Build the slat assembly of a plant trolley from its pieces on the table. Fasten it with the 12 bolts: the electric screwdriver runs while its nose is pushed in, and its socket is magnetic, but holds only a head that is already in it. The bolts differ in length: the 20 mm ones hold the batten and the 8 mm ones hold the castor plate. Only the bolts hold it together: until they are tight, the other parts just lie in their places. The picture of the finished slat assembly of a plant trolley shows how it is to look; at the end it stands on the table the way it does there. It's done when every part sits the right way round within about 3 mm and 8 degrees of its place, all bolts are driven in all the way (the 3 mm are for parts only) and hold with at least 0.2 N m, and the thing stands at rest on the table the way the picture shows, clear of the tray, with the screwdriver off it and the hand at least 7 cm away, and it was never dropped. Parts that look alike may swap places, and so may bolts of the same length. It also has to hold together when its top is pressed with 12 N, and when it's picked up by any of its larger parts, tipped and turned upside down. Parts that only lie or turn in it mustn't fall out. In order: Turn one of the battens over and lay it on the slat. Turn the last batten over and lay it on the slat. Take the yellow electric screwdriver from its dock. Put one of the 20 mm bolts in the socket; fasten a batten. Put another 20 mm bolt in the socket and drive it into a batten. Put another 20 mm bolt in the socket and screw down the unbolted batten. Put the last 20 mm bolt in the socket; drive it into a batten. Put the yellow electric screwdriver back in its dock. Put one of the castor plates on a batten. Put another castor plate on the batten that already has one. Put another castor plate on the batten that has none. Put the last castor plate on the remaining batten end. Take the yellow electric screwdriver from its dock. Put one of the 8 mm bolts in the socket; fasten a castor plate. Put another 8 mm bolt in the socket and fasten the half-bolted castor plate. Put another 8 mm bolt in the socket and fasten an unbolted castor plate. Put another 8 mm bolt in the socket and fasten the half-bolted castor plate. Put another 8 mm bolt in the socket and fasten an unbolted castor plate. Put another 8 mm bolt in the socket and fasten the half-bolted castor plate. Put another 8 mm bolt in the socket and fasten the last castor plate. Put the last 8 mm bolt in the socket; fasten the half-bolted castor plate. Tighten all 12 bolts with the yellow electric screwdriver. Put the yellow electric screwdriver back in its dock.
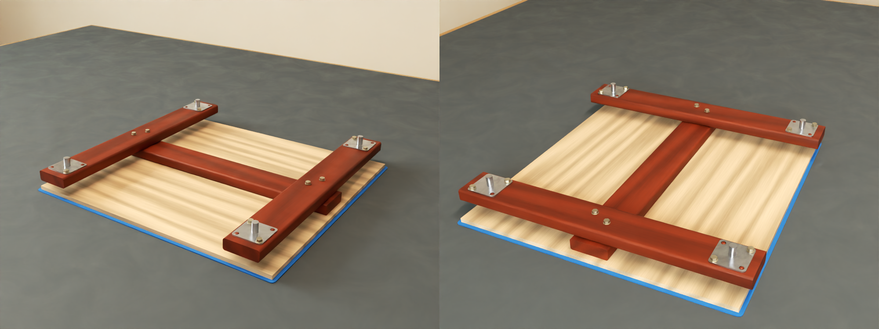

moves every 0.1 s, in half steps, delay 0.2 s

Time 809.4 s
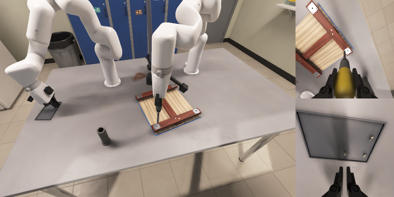C545 R354654393525597502490500599008e413530434 L512610356499600499473499404034e565544449

R488514499
R494510500 L500500500
R498508499
R499508498
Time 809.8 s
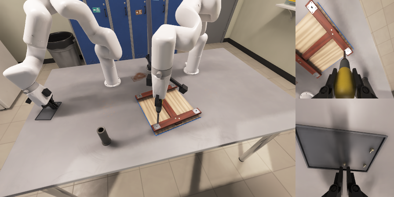C545 R350658393525597502490500599008e410533429 L512611356499600499473499404034e565544449

hold
R501502498
hold
hold
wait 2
